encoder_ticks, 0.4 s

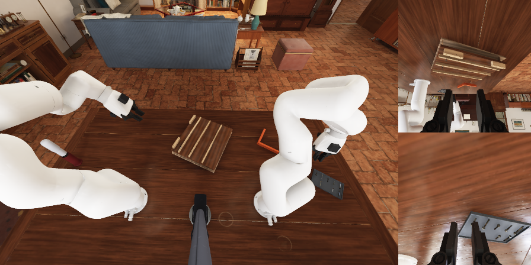R joints 27 35 -77 131 25 59 126, 290 -640 81, -32 6 -95, -26 -97 3, 18. L joints 24 -20 -42 134 26 74 65, 414 328 250, 0 -64 -77, 100 0 0, 30. Camera -87 2 799, 59 2 -81, 3 -100 0
2353,2444,1169,3536,2331,2718,3487,18,2322,1821,1567,3574,2344,2894,2785,30

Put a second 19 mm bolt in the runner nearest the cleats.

2068,2621,1290,3339,2257,2929,3479,18,2322,1821,1567,3573,2344,2895,2785,30
